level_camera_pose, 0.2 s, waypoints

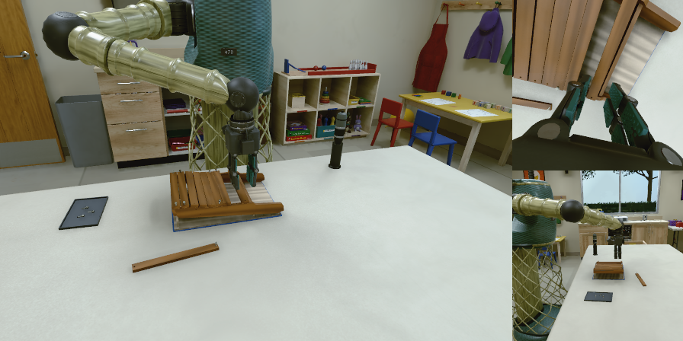R -29 405 759, 2 100 1, 94 -2 34, 34. Base. Camera 517, 1 45 89, 100 -2 0
R493601440502600501594498534034 B500500500

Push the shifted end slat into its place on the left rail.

R493600439501600500583499556034
